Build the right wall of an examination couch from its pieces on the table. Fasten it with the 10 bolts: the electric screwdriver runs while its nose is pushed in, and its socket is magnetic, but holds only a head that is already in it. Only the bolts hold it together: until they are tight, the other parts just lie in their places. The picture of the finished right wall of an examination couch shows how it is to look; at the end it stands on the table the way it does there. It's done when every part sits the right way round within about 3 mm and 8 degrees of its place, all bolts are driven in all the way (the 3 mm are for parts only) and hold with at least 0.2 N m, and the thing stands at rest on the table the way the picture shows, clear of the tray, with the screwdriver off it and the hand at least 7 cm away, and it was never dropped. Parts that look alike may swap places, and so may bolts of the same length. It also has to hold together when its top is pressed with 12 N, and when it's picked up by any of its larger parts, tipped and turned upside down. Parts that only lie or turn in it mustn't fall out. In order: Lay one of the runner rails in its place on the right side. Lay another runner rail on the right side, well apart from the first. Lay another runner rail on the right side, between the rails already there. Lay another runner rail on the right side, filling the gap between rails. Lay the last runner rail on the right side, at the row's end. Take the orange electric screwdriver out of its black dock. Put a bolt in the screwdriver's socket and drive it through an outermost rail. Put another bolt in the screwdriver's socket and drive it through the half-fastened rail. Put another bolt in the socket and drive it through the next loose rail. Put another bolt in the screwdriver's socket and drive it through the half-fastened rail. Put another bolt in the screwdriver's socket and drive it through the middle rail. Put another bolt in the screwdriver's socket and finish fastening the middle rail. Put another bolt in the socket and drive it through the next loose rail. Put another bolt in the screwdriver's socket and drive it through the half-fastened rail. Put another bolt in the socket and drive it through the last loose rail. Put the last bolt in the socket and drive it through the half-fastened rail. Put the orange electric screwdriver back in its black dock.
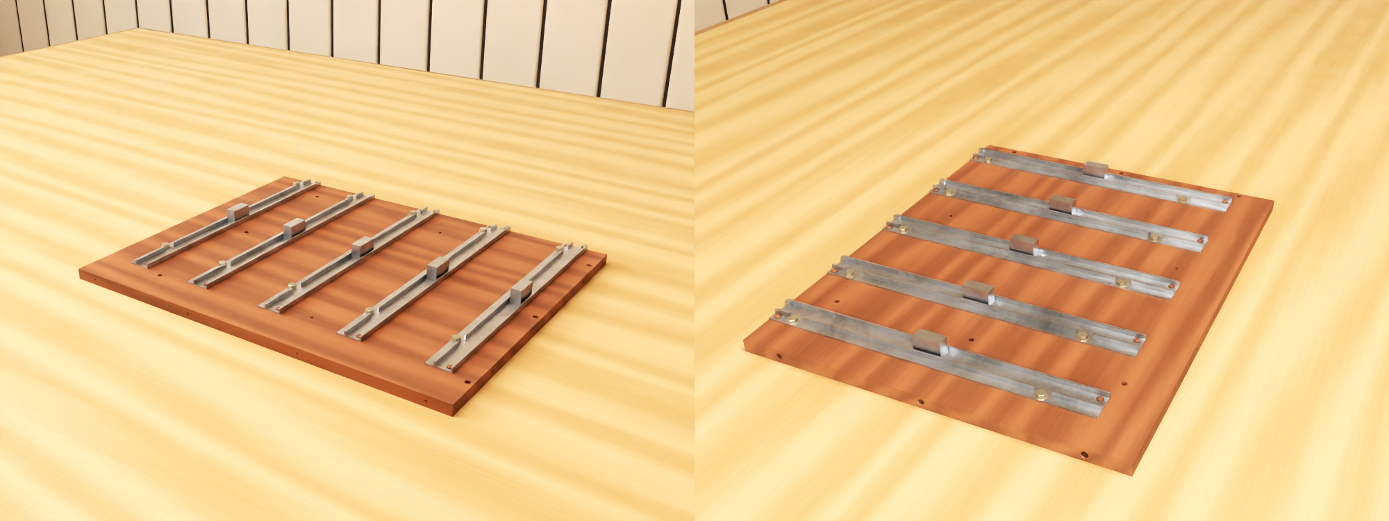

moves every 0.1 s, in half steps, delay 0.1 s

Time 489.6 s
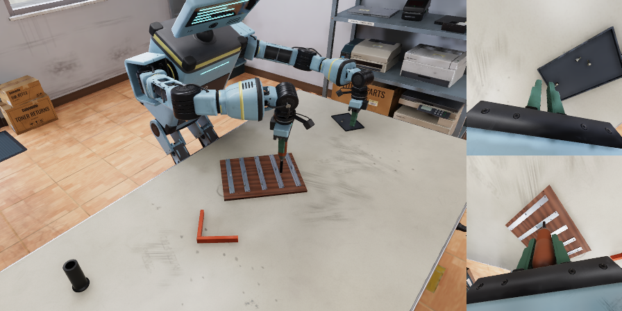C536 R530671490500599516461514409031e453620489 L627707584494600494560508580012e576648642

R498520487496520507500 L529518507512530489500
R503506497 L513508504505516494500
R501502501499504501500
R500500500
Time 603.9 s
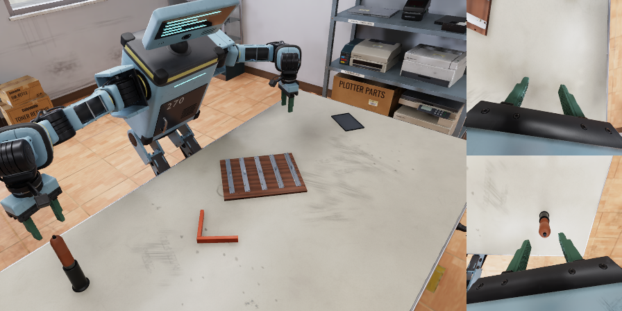C536 R372653393500600500452499412056e355623464 L547683589499600499471500596060e547645664

hold
hold
hold
hold
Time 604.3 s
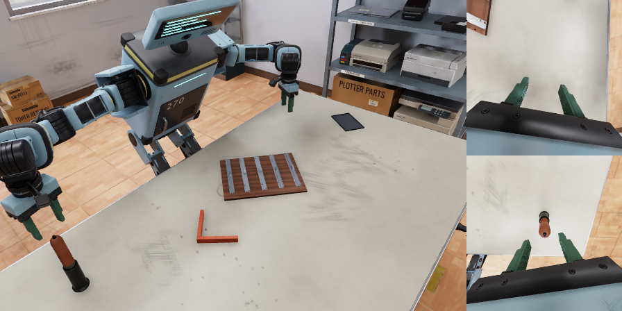C536 R372653393500600500452499412056e355623464 L547683589499600499471500596060e547645664

done
